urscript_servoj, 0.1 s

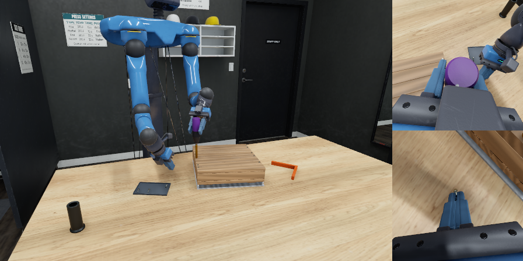R joints 29 19 71 29 -108 48, 483 -317 816, -4 55 -83, 95 27 13, 2. L joints -35 27 84 25 -66 -31, 566 -232 998, 33 -70 -63, -91 -42 0, 41. Torso joints 704. Base. Camera 1286 -963 1317, -67 68 -30, 72 70 -1
servoj([0.4986, 0.3291, 1.2455, 0.5110, -1.8777, 0.8390]) # right
rq_move(250) # right
servoj([-0.6137, 0.4697, 1.4608, 0.4348, -1.1606, -0.5385]) # left
rq_move(145) # left
set_torso([0.704])
set_base([0.000, 0.000, 0.0000])

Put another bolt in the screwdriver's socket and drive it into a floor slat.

servoj([0.5160, 0.3352, 1.1441, 0.6939, -1.8963, 0.9219]) # right
rq_move(246) # right
servoj([-0.6143, 0.4649, 1.4528, 0.4372, -1.1498, -0.5439]) # left
rq_move(171) # left
set_base([0.000, 0.000, 0.0004])
